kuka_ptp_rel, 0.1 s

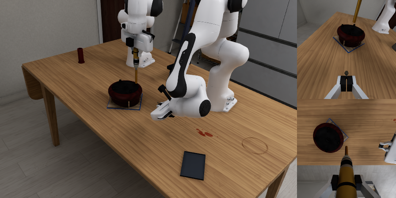R joints 30 11 23 104 -6 65 55, 443 118 338, 3 0 -100, 0 100 0, 29. L joints -6 14 -10 144 67 75 32, 451 313 134, 0 -91 -42, -98 -8 18, 2. Camera 1236 1090 859, -57 -63 -53, -75 66 3

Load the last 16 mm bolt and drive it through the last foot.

R: PTP_REL {A1 1.49, A2 2.85, A3 0.25, A4 -4.73, A5 -1.17, A6 2.20, A7 1.57}
R: GRIP(0.2)
L: PTP_REL {A1 -0.19, A2 1.62, A3 1.54, A4 0.20, A5 3.11, A6 3.09, A7 -5.27}
L: GRIP(0.0)
